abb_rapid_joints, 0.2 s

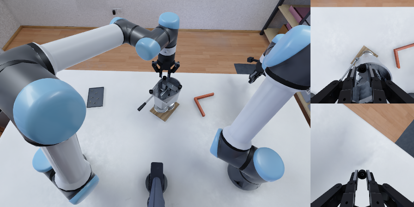R joints -31 20 110 130 90 -64, 597 -581 73, 0 -1 -100, 55 -83 0, 19. L joints 34 16 88 104 90 34, 479 -27 231, 0 1 -100, 0 -100 -1, 28. Camera -91 2 850, 53 2 -85, 3 -100 0
T_ROB_R: MoveAbsJ [-30.6,19.6,110.0,130.1,90.0,-64.1], vmax, fine, tool0;
T_ROB_R: g_MoveTo 18.9;
T_ROB_L: MoveAbsJ [34.2,16.4,88.3,104.3,90.0,34.3], vmax, fine, tool0;
T_ROB_L: g_MoveTo 28.4;

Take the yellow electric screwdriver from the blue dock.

T_ROB_R: MoveAbsJ [-27.4,14.4,113.6,128.1,90.1,-65.4], vmax, fine, tool0;
T_ROB_R: g_MoveTo 11.1;
T_ROB_L: MoveAbsJ [33.0,14.9,87.5,101.0,89.5,34.1], vmax, fine, tool0;
T_ROB_L: g_MoveTo 56.4;
